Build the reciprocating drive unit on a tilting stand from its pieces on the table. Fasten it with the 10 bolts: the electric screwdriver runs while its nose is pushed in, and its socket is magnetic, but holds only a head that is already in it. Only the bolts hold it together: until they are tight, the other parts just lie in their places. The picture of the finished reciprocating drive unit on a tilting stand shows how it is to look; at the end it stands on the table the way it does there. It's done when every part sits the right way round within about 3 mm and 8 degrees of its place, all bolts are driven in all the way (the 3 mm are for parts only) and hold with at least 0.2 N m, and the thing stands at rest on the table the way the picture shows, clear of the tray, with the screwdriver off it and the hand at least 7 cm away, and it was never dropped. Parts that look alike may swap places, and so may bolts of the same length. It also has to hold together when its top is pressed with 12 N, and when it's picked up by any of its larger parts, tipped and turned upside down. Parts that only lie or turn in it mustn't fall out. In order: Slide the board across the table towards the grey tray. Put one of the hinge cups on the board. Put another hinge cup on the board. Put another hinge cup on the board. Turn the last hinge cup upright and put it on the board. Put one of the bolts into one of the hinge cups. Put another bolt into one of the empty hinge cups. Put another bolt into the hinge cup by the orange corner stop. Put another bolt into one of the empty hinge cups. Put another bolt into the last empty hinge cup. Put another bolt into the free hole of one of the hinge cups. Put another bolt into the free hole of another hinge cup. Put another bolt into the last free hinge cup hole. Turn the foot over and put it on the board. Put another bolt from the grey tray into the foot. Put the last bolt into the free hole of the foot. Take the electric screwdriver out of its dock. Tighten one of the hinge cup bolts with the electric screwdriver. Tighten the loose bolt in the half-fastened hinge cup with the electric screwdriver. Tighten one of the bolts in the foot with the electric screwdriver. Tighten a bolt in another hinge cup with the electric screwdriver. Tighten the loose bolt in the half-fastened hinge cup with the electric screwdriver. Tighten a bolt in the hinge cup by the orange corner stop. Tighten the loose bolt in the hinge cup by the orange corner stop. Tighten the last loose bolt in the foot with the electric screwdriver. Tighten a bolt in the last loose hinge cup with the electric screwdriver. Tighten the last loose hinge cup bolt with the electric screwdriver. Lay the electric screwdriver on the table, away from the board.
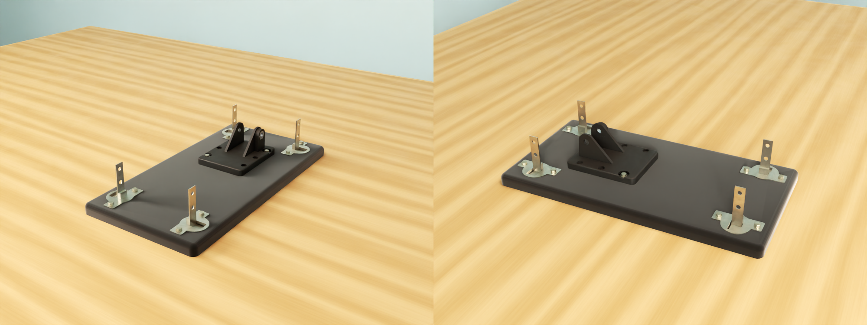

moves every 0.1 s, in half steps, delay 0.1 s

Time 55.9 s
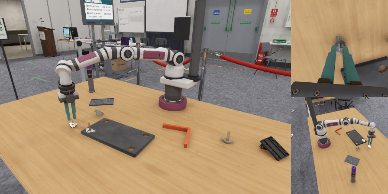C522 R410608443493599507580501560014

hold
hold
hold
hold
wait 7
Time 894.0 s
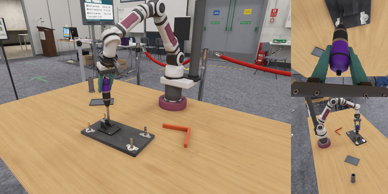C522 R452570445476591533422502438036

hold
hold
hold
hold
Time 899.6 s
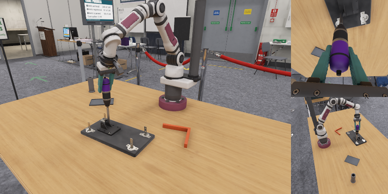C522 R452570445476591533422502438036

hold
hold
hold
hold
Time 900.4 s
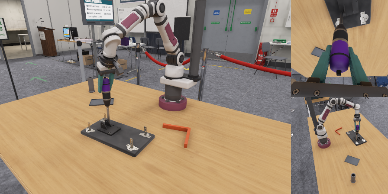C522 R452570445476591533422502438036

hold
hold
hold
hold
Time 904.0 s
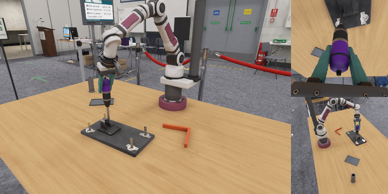C522 R452570445475591533422502437036

R502498500
R500496502
R500496502
R498494500
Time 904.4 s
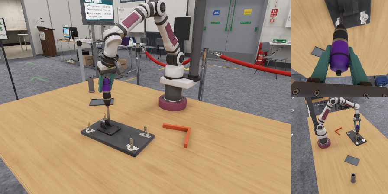C522 R453569445475591533422501438036

R498494500
R498496500
R498496500
hold
hold
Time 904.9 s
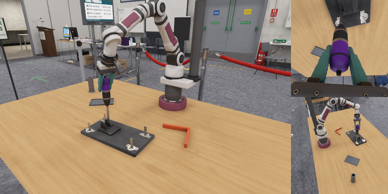C522 R452569445475591533422501438036

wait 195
R502488500
R506476499
R517468494
R527464492
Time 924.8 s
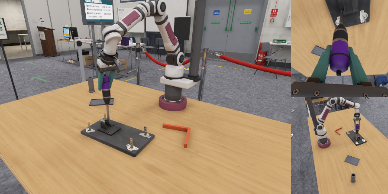C522 R453566445475591533422501437036

R538462487
R542466486
R536478489500502498500
R527492492
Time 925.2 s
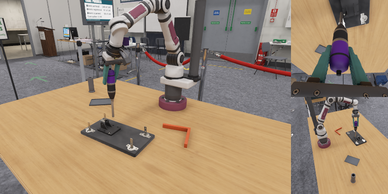C522 R460559443474591533422501437036

R515504494
R506510499
hold
hold
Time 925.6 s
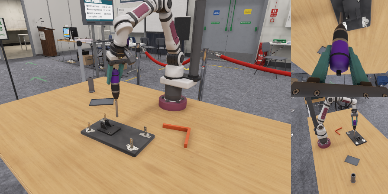C522 R464559442476591534421502438036

hold
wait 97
R498498500
R493500503500500502500
R489504506501500506500
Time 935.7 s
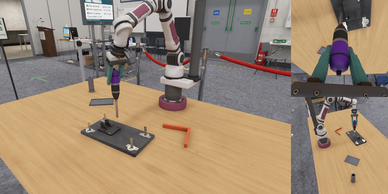C522 R463560442476591533422502438036

R482514512500500512500
R478526515499500518500
R482528512500500516500
R489526506501500508500
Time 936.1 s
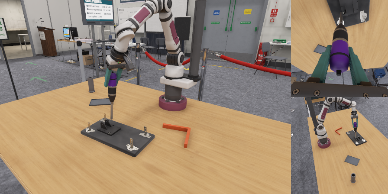C522 R459564444466588534422494438036

R493520503499500504500
R496514501
R500506500
hold
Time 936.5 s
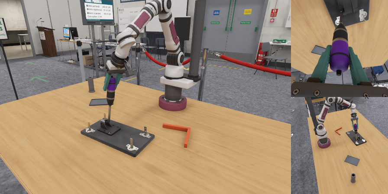C522 R458568445464587533422491438036

R500498498
hold
hold
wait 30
R502500502
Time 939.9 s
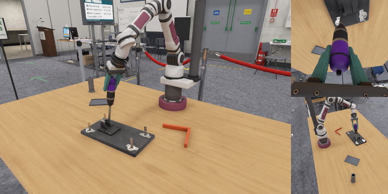C522 R458568445464587533422491438036

hold
R500502500
R498504498
R498504500
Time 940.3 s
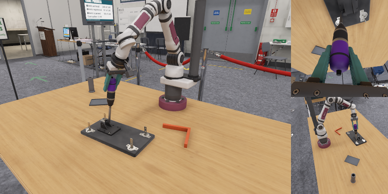C522 R458569445464587533422491438036

R500506500
R500508500
R498510500
R498510502
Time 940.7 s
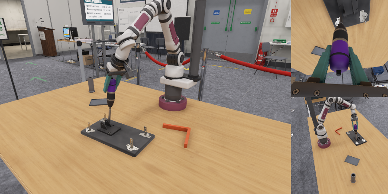C522 R458570445464587533422491438036

hold
hold
hold
hold
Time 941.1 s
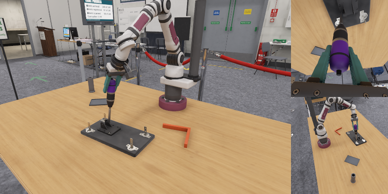C522 R458571445464587533422491438036

hold
hold
hold
hold
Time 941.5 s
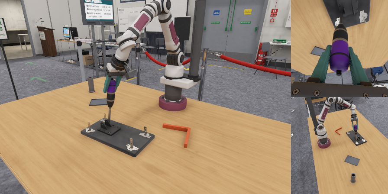C522 R458570445463587533422491438036

hold
hold
hold
hold
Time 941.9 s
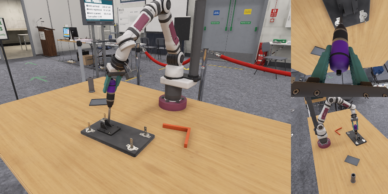C522 R458571445463587533422491438036

hold
hold
hold
hold
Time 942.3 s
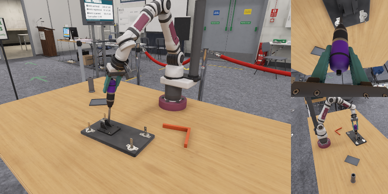C522 R458571445463587533422491438036

hold
hold
hold
hold
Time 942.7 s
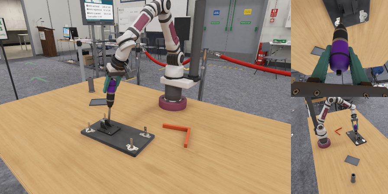C522 R458571445463587533422491438036

hold
hold
hold
hold
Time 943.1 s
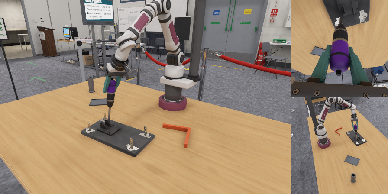C522 R458571445463587533422491438036

hold
hold
hold
hold
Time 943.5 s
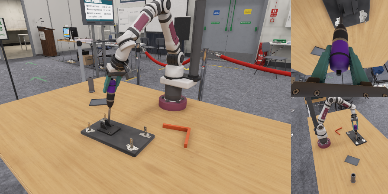C522 R458571445463587533422491438036

hold
hold
hold
hold
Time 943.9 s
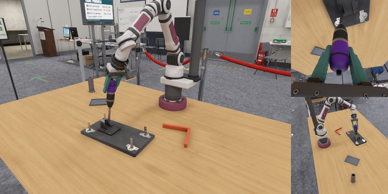C522 R458571445463587533422491438036

hold
hold
hold
hold
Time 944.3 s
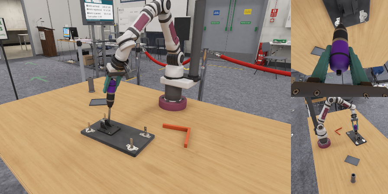C522 R458571445463587533422491438036

hold
hold
hold
hold
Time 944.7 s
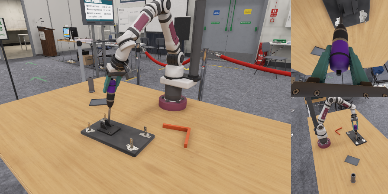C522 R458571445463587533422491438036

hold
hold
hold
hold
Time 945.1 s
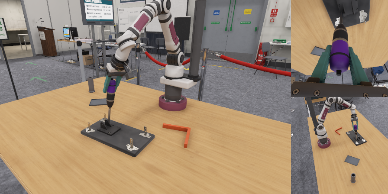C522 R458571445463587533422491438036

hold
hold
hold
hold
